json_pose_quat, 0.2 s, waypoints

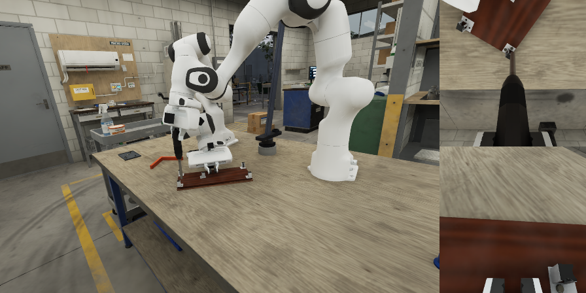R 402 1 793, 42 72 -56, 87 -50 0, 14. L 547 -9 980, 27 -1 -96, 1 100 0, 28. Camera 923 667 1168, -62 -72 -30, -74 67 -7
{"right": {"position": [0.402, 0.001, 0.793], "rotation": [0.236, -0.764, -0.441, -0.408], "gripper": 0.014}, "left": {"position": [0.547, -0.009, 0.980], "rotation": [0.137, 0.006, 0.991, -0.003], "gripper": 0.028}}

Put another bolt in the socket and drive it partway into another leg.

{"right": {"position": [0.399, -0.007, 0.812], "rotation": [0.231, -0.767, -0.439, -0.407], "gripper": 0.017}, "left": {"position": [0.545, -0.010, 0.994], "rotation": [0.136, 0.006, 0.991, -0.003], "gripper": 0.000}}
